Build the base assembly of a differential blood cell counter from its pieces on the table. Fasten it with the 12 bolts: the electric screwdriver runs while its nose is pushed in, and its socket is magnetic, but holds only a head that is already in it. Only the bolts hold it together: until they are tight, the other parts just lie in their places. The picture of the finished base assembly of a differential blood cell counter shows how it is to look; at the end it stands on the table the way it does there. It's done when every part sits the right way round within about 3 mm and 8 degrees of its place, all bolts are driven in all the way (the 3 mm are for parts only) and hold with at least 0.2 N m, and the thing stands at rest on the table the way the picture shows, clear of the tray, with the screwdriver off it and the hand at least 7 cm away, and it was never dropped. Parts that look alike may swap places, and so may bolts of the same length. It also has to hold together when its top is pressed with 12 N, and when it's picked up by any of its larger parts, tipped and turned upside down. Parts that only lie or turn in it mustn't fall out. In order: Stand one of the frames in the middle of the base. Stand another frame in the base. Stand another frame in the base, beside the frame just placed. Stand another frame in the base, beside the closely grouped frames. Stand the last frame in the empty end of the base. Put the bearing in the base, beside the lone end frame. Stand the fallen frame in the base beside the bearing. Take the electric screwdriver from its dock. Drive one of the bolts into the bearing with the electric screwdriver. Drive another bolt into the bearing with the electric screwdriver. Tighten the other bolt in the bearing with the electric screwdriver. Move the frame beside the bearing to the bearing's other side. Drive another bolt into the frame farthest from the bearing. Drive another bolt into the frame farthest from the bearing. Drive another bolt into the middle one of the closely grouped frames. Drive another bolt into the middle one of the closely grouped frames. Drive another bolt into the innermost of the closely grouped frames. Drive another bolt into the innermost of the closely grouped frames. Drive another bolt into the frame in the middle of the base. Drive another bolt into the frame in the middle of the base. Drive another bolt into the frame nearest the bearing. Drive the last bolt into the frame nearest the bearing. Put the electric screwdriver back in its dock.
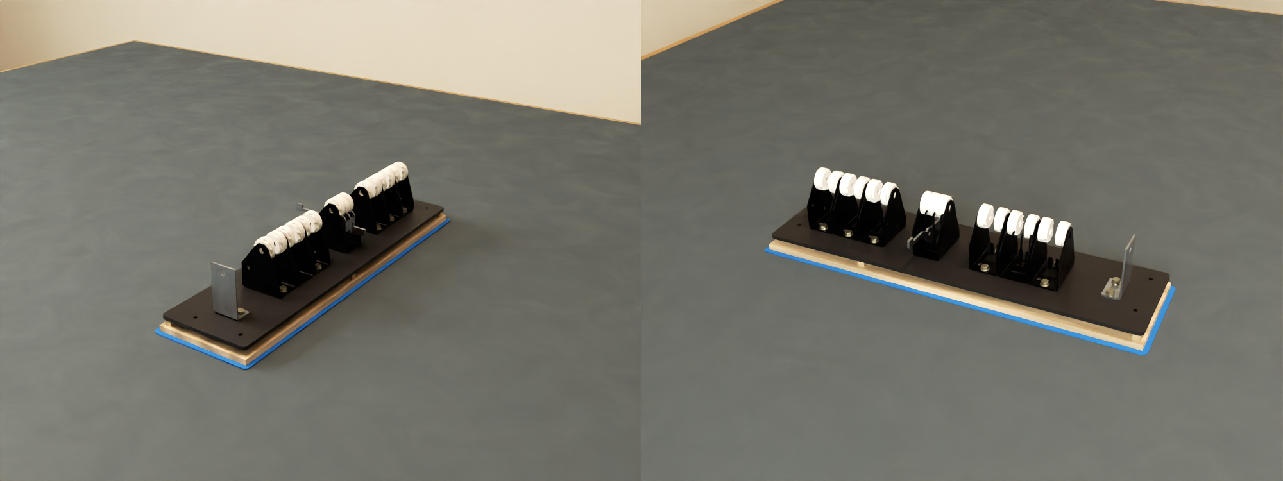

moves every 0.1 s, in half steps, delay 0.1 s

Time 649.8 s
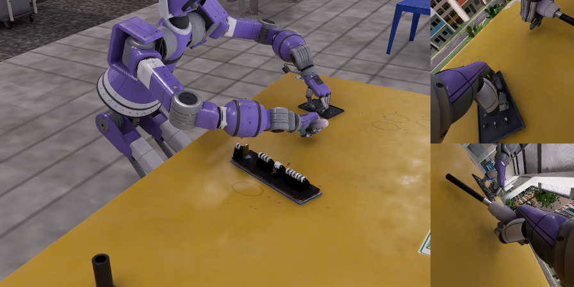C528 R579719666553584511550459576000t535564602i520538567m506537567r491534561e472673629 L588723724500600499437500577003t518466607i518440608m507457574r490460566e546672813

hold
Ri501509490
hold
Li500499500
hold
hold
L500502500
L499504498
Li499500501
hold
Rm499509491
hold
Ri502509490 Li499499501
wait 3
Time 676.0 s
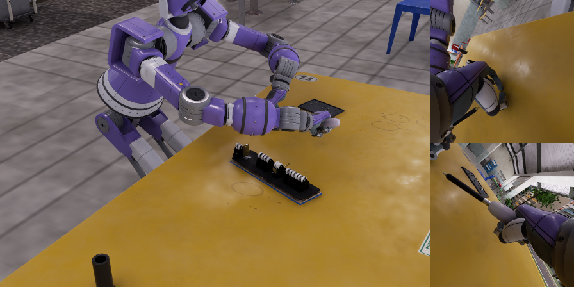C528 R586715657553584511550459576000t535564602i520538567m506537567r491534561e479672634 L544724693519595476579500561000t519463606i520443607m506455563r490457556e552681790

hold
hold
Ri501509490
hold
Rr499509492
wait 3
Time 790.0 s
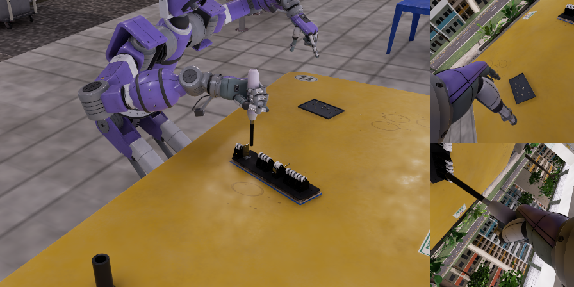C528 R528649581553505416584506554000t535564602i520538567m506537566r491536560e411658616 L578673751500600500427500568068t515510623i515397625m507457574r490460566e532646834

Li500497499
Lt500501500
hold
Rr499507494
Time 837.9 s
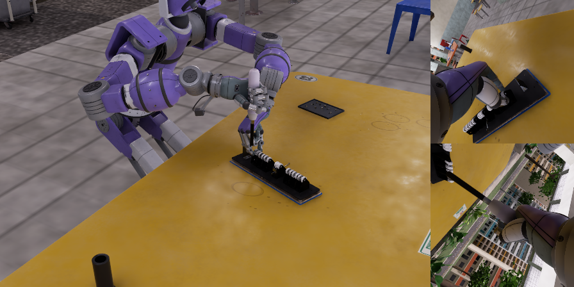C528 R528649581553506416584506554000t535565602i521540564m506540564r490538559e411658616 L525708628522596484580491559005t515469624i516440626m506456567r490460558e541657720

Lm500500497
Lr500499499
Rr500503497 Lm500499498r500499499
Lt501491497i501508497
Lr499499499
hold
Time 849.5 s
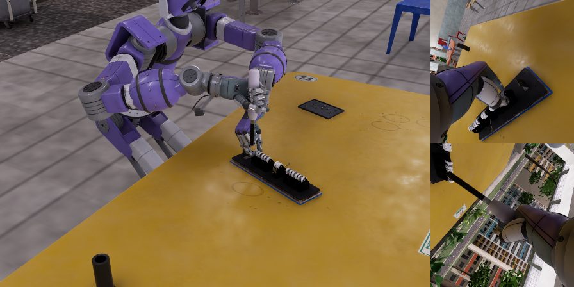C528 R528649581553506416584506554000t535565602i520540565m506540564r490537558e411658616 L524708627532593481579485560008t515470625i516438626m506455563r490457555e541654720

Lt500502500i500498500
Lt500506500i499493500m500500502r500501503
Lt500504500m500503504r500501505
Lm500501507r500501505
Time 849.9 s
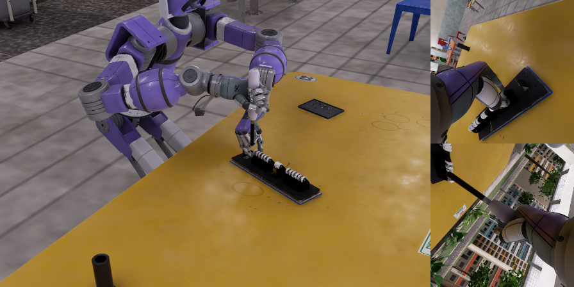C528 R528649581553506416584506554000t535565602i520540565m506540564r490537558e411658616 L524708627532593481579485560015t515475625i515432626m506456565r490458558e541654720

Lm500500504r500501505
Lm500500503r500501505
Lm500500502r500501504
Rm499508496 Lm500500502r500501503
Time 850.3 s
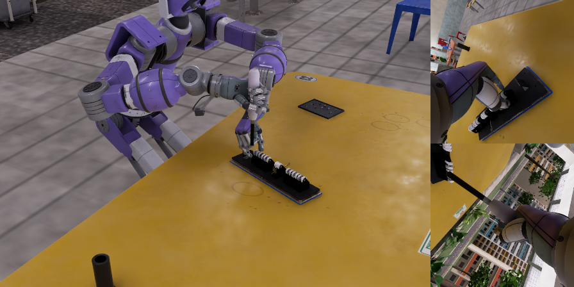C528 R528649581553506416584506554000t535565602i520540565m506540564r490537558e411658616 L524708627532593481579485560016t515475625i515431626m507457570r490459564e541654720

Lm500500502
Lm500500502
Lm500500502
Lm500500502
hold
Rm500507495r500504498 Lm500499502
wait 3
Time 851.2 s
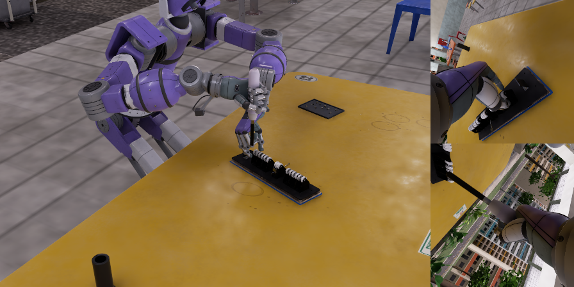C528 R528649581553506416584506554000t535565602i520540565m505540564r490538559e411658616 L524708627532593481579485560016t515475625i515431626m507456574r490460566e541654720

hold
hold
Rr499503497
hold
hold
hold
hold
Rm500507495
hold
hold
hold
hold
Rr500503497
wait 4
L500498500
L498490501
L495480504
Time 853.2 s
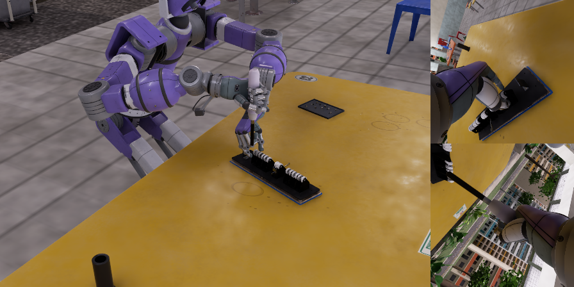C528 R528649581553506416584506554000t535565602i520540565m505540564r490538558e411658616 L524707627532593481579485560016t515475625i515431626m507456574r490460566e541654720

L493472504
L495474504
L497482503
Ri500507494
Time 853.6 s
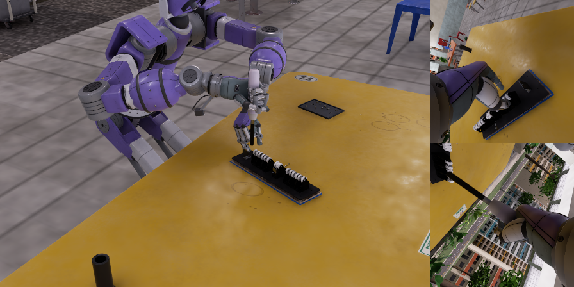C528 R528649581553506416584506554000t535565602i520540565m505540564r490538558e411658616 L523702628532593481579485560016t515475625i515431626m507456574r490460566e542652721

hold
hold
hold
hold
Ri501507494
hold
hold
Rr500504497
hold
hold
hold
hold
hold
hold
Ri501507494
hold
hold
Rr499503497
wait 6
Rr500504498
Lt500501500
L504502499501500510500
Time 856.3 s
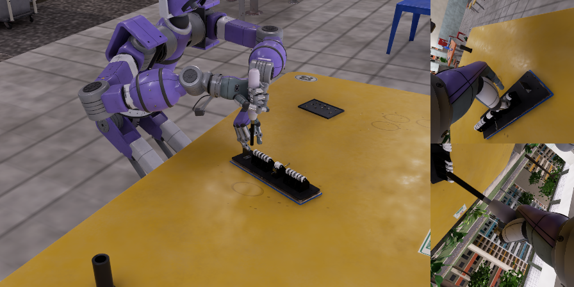C528 R528649581553506416584506554000t535565602i520541565m505540564r490538559e411658616 L523702628531593481579485560017t515475625i515431626m507456574r490460566e542651721

L510504499503498520500
L508504500505498517500
hold
L498498501501500502500
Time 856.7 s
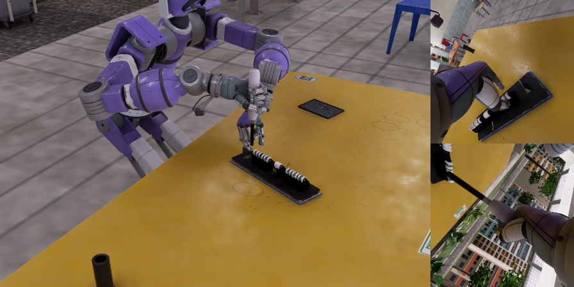C528 R528649581553506416584506554000t535565602i520541565m505540564r490538559e411658616 L524703628522596484579492560017t515476625i515431626m507456574r490460566e542654721

Rr499503497
hold
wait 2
L500502500
L502508499
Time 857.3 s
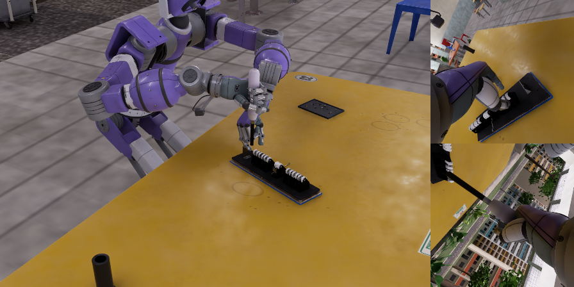C528 R528649581553506416584506554000t535565602i520541565m505540564r490538558e411658616 L524703628522596484579492560017t515476625i515431626m507456574r490460566e542654721

L502514499
L502516499
Rr500503497 L501516498
L501516498
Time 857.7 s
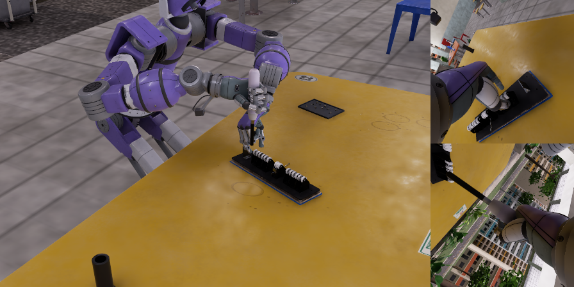C528 R528649581553506416584506554000t535565602i520541565m505540564r490538558e411658616 L525706628522596484579492560017t515476625i515431626m507456574r490460566e541656720

L500514500
L502508499
hold
L500500500
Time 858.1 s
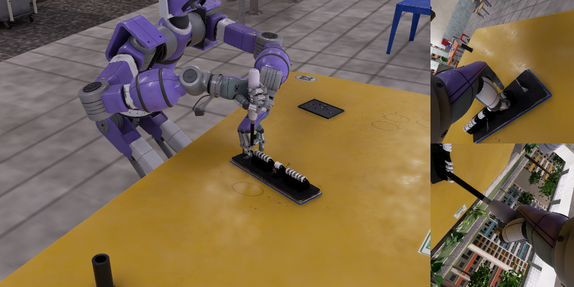C528 R528649581553506416584506554000t535565602i520541565m505540564r490538558e411658616 L525708627522596484579492560017t515476625i515431626m507456574r490460566e541657720

hold
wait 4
Lt500494500i500508500
hold
Lt500494500i501508500
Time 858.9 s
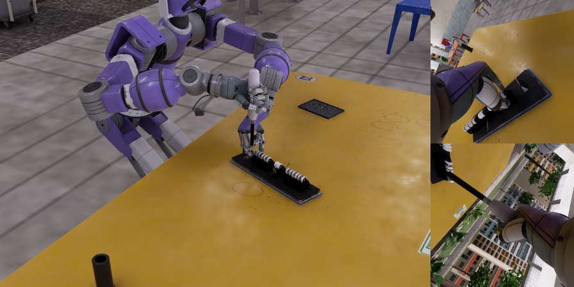C528 R528649581553506416584506554000t535565602i520541565m505540564r490538558e411658616 L525708627522596484579492560010t515472625i515436626m507456574r490460566e541657720

Rm500507495 Lt500495500i501508500
Lt500495500i501508500
Lt501497499i501505498
Lt501493497i502509496m500500498r500500498
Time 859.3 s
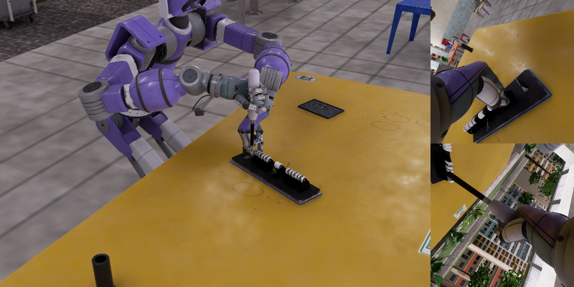C528 R528649581553506416584506554000t535565602i520541565m506540564r490538558e411658616 L525708627522596484579492560007t515471625i516441626m507456574r490460566e541657720

Lt501490497i502510496m500500497r500500497
Li501508497m500500497
Lt501489497i501509497m500500497r500500497
Lm500500497r500500497
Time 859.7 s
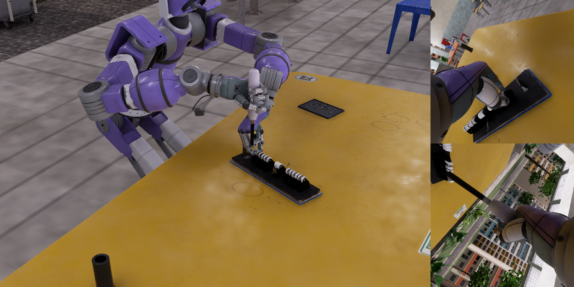C528 R528649581553506416584506554000t535565602i520541565m506540564r490538558e411658616 L525708627522596484579492560006t515470624i516441626m507456571r490460563e541657720

Lm500500497
Lm500500497r500500497
Lt501490498m500500497
Lm500500497r500499497
Lm500500497
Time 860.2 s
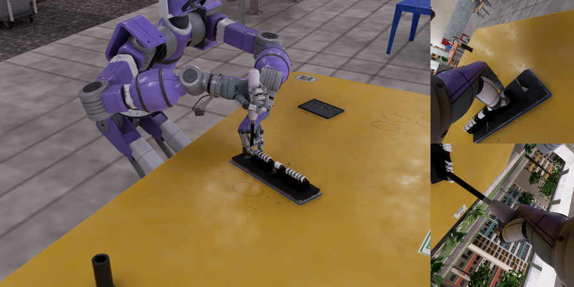C528 R528649581553506416584506554000t535565602i520541565m506540564r490538558e411658616 L525708627522596484579492560006t515470624i516441626m507456567r490460559e541657720

L500498500m500500497
L499486502m500499498r500499499
L497470503m500499498
L499456502r500499499e505470503
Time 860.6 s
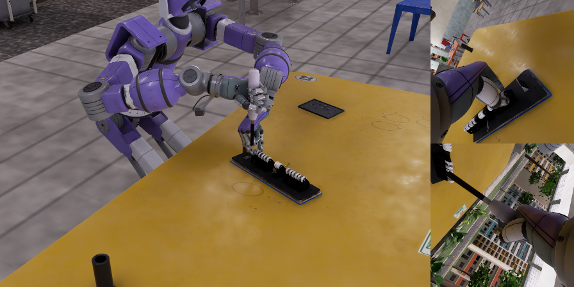C528 R528649581553506416584506554000t535565602i520541565m506540564r490538558e411658616 L525705628522596484579492560006t515470625i516441626m507455563r490458557e541656721

L498448501r500499499
L493446498499500498500
Ri501506493 L483450492497500497500
Rr500504498 L475454484495500495500
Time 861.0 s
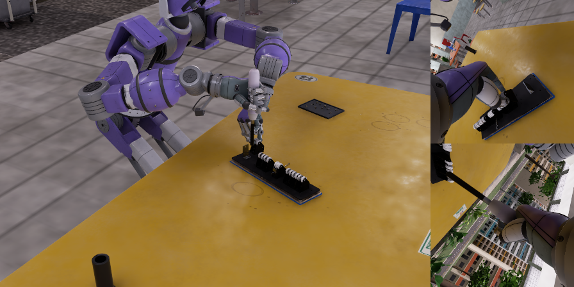C528 R528649581553506416584506554000t535565602i520540565m506540564r490538558e411658616 L524696627523596483579491560006t515470625i516441626m507455563r490457556e541649720

L469460479492500494500
L469468479492500494500
Ri501507494 L473476485495500495500t501490497
L485484490
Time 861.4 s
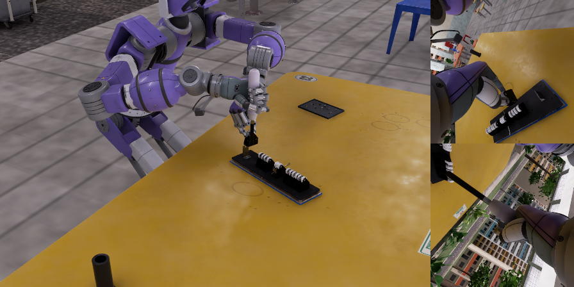C528 R528649581553506416584506554000t535565602i521540564m506540564r490538559e411658616 L517688623527594478579491561006t515470625i516441626m507455563r490457556e539646717

L495492495498500499500
hold
Rr500503497
hold
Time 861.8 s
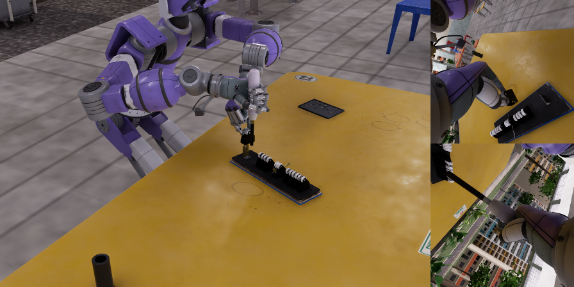C528 R528649581553506416584506554000t535565602i521540564m506540564r490538558e411658616 L517687622528593477579491561006t515470624i516441626m507455563r490457556e539645717

hold
hold
hold
Rr499504497
Rm499508495
Ri500507494
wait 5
Rm500508495
hold
hold
Ri501507494
hold
Rm500508495r500503498
hold
hold
hold
hold
Lt502490497
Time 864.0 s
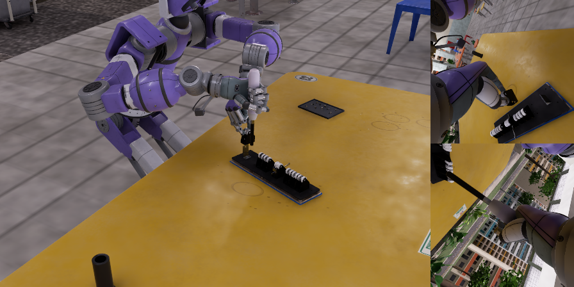C528 R528649581553506416584506554000t535565602i520541565m505540564r490538559e411658616 L517687622528593477579491561006t515470624i516441626m507455563r490457556e539645717

L501502502
Rr499503497 L508510508
L519520516501498498500e514502515
L527530524503498495500t500490498
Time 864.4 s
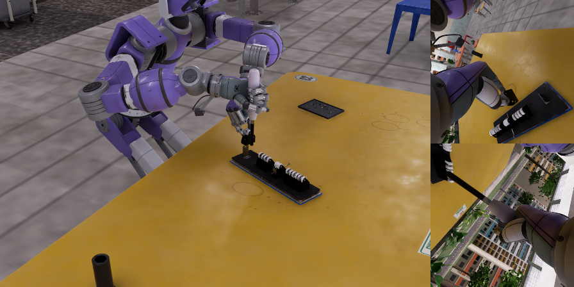C528 R528649581553506416584506554000t535565602i520540565m505540564r490538558e411658616 L518689624528593478579491561006t516470624i516441626m507455563r490457556e540646719

L532536524503498495500
L526546520501498498500i501509498
Rr500503497 L518550514501498498500
L507548509t501490497i501509497
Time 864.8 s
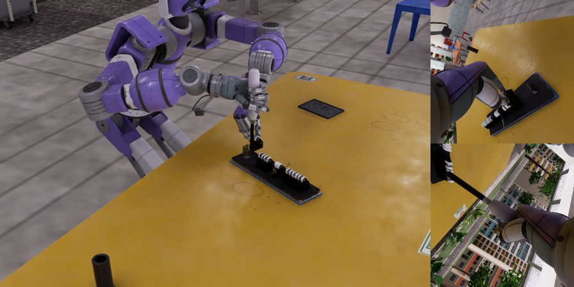C528 R528649581553506416584506554000t535565602i520540565m505540564r490538558e411658616 L524698628531593479577488562006t516469625i516440626m507455562r490457556e544650722

L501544504i502510497
L498534501
L500522500e500506500
L499514498
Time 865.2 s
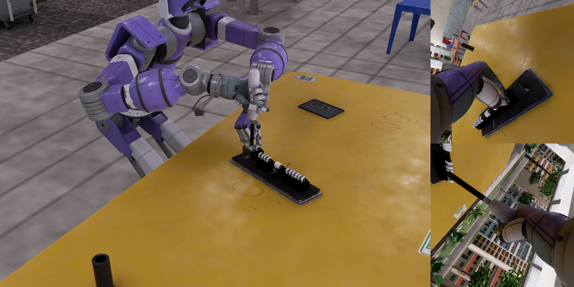C528 R528649581553506416584506554000t535565602i520540565m505540564r490538558e411658616 L524705628531593480577487562006t516469624i516440626m507455562r490457556e544653723

Ri501507494 L500512500
hold
hold
Rm500507495
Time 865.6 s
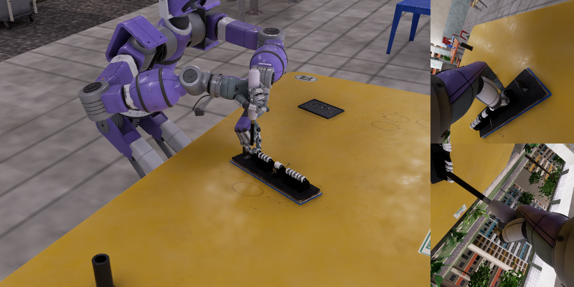C528 R528649581553506416584506554000t535565602i520540565m505540564r490538558e411658616 L524707628531593480577487562006t516469624i516440626m507455562r490457556e544654723

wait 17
Rr500503498
L499500498
L499502498
L499504498
L501504498
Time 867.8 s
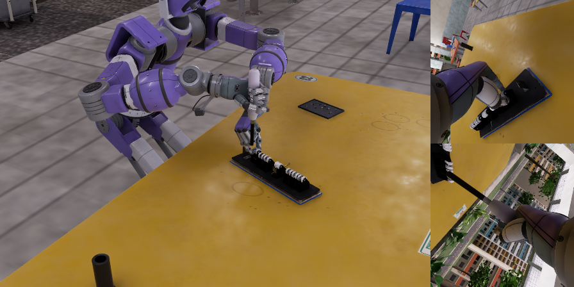C528 R528649581553506416584506554000t535565602i521540565m506540564r490538559e411658616 L524707628531593480577487562006t516469624i516440626m507455562r490457556e543654722

L501504496
hold
L499502498
hold
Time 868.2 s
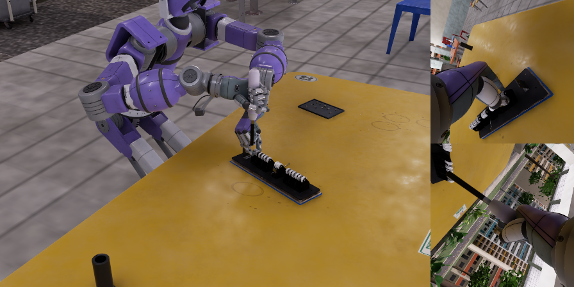C528 R528649581553506416584506554000t535565602i521540565m506540564r490538559e411658616 L524708627531593480577487562006t516469624i516440626m507455562r490457556e543655722

L499502498
Rm500508495 L500502500
L500502500
L502502501
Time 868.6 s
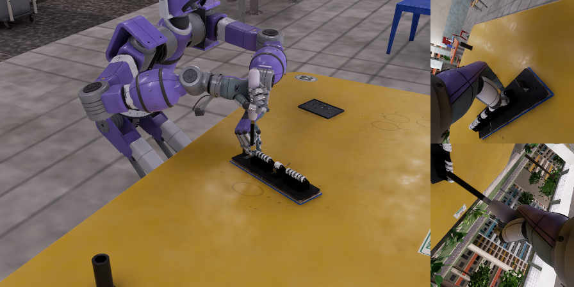C528 R528649581553506416584506554000t535565602i521541565m506540564r490538559e411658616 L524708627531593480577487562006t516469624i516440626m507455562r490457556e543655722

hold
L500502500
Rr499503497
L500504500
L500500500
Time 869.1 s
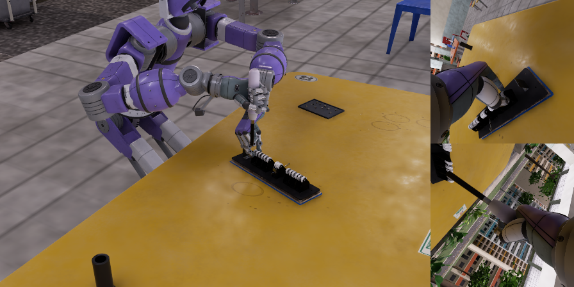C528 R528649581553506416584506554000t535565602i521541565m506540564r490538558e411658616 L524709627531593480577487562006t516469624i516441626m507455562r490457556e543655722

Ri500507494
hold
hold
Rr500503497
hold
Ri501507494m499507495
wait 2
Lt501492498i501508497
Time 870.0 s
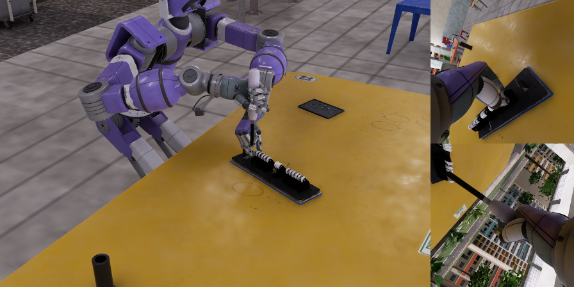C528 R528649581553506416584506554000t535565602i520541565m505540564r490538558e411658616 L524709627531593480577487562006t516469624i516441626m507455562r490457556e543655722

Lt500497499i500504499
Lt500501500i500499500
Lt500501500
Lt500501500i500498500
Lt500502500i500498500
Lt500504500i499495500m500500501r500500501
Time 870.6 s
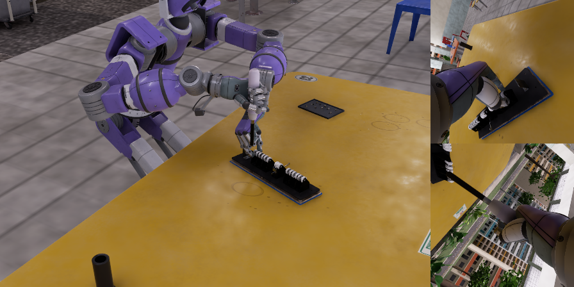C528 R528649581553506416584506554000t535565602i520541565m505540564r490538558e411658616 L524709627531593480577487562010t515472624i516438626m507455562r490457556e543655722

Lt500507500i499491500m500500502r500502505
Rm500508495 Lt500505500i499493499m500501507r500503506
Lt500501500m500501504r500502507
Ri501507494 Lt500498500m499501508r500501505
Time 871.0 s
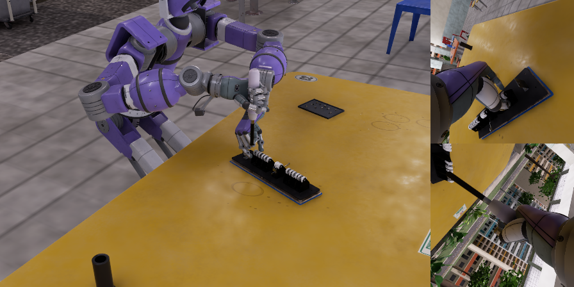C528 R528649581553506416584506554000t535565602i520541565m505540564r490538558e411658616 L524709627531593480577487562019t515477624i515431625m507456568r490460562e543655722

Li500501500r500500504
Li500501500m500500502
Lm500500502
Lm500500502
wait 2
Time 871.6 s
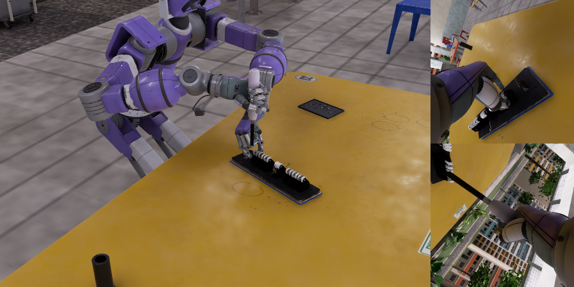C528 R528649581553506416584506554000t535565602i520541565m505540564r490538558e411658616 L524709627531593480577487562016t515475625i515431625m506457574r490460566e543655722

Rm500507495
hold
hold
hold
hold
hold
hold
hold
hold
hold
Rr500504497
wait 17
Rr499503497
hold
hold
hold
hold
hold
hold
hold
hold
Rr500504498
hold
hold
hold
hold
hold
Rr499503497
hold
hold
Ri501506493
hold
Rr500503497
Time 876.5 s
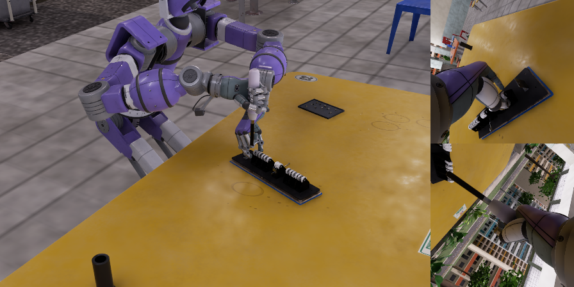C528 R528649581553506416584506554000t535565602i521540564m505540564r490538559e411658616 L524709627531593480577487562016t515475625i515431625m506457574r490460566e543655722

hold
hold
Ri501507494
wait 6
Ri500507494m500508496
hold
